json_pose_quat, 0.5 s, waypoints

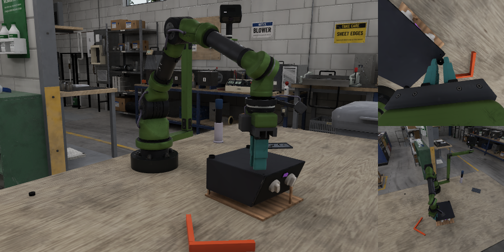R 475 -130 140, 0 0 -100, 71 -71 0, 16. Camera 821 -805 378, -62 76 -20, 77 64 0
{"arm": {"position": [0.475, -0.130, 0.140], "rotation": [0.001, -0.924, -0.382, 0.001], "gripper": 0.016}}

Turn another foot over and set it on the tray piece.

{"arm": {"position": [0.480, -0.127, 0.131], "rotation": [-0.003, -0.924, -0.382, -0.001], "gripper": 0.013}}
